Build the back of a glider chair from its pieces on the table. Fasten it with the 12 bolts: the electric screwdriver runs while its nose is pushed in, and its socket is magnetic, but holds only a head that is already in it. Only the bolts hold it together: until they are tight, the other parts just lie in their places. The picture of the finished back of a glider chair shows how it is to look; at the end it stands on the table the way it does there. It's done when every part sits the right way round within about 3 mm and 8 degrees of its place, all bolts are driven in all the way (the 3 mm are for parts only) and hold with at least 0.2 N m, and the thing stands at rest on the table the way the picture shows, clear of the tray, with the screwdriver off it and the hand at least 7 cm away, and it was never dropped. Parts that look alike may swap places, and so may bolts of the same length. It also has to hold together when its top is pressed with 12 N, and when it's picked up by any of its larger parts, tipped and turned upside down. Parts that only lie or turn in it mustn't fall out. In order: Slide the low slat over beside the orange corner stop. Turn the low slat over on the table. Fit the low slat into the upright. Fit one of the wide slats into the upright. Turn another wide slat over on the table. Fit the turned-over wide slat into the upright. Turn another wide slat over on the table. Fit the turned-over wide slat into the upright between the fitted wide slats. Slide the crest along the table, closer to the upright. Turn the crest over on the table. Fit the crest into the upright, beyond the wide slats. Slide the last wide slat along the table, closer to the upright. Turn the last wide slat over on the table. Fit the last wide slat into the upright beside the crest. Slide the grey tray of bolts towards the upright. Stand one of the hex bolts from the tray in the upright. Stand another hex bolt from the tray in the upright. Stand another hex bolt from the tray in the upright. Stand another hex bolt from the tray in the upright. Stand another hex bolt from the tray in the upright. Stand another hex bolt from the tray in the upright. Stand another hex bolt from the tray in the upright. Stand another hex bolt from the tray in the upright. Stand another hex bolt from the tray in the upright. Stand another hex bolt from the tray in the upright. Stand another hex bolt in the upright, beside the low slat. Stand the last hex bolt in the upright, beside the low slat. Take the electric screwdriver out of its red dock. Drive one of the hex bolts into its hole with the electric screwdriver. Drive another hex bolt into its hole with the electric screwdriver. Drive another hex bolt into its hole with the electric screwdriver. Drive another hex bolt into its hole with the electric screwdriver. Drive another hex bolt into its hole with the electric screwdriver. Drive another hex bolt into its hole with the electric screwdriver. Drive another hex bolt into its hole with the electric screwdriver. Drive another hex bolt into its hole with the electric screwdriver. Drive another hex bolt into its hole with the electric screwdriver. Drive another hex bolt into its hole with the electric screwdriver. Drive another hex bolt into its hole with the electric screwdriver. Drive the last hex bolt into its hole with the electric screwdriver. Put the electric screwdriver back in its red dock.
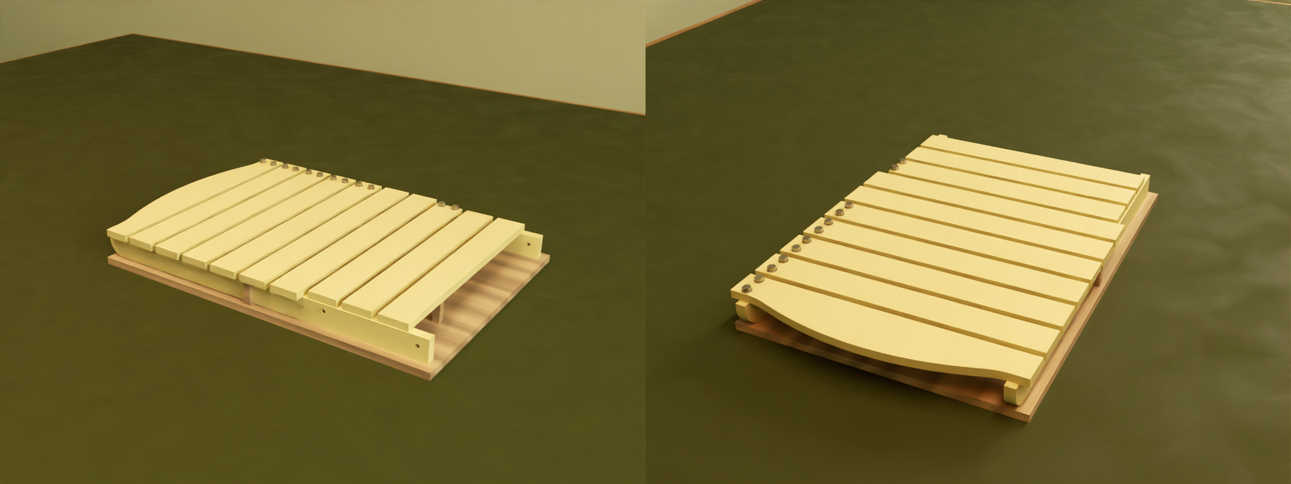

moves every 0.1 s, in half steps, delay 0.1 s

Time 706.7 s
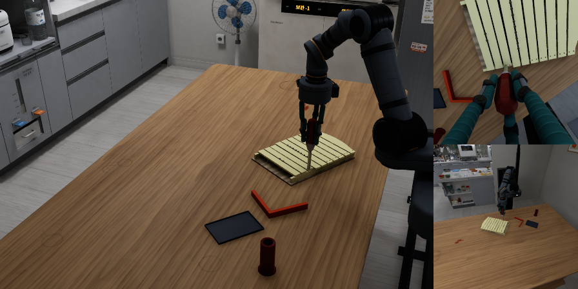C530 R574699611500600501543500590032e598594567

hold
hold
hold
hold
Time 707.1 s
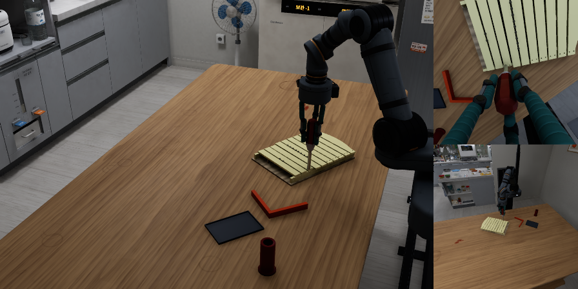C530 R574699611500600501543500590032e597594567

hold
hold
hold
R501516501
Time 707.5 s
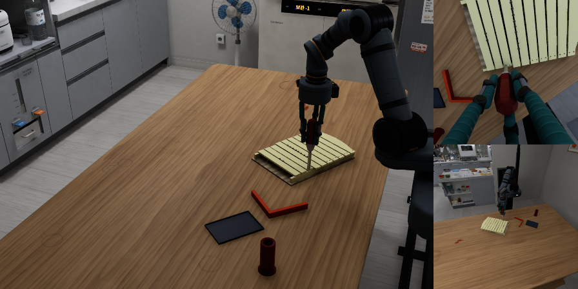C530 R574699611500600501542500591032e597594567

hold
hold
hold
hold
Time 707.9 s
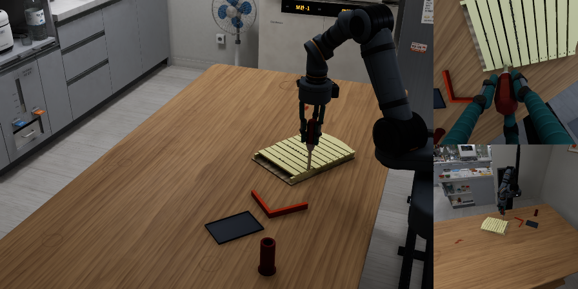C530 R574699611500600501543500590032e597594567

hold
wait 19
R501514501
R501512501
R501508501
